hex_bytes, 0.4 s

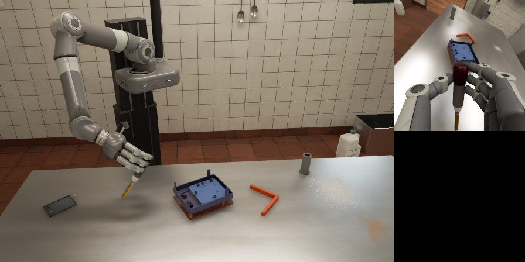R -225 707 1081, 83 55 -6, 15 -32 -93, 27, tips 0 -25 175, 30 26 177, 0 26 178, -30 23 177. Base. Camera 883, -1 47 88, 100 2 0

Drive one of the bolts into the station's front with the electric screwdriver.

AC3A98A4365EA7D9E0EAC800800800800800800800800800800800800800800800
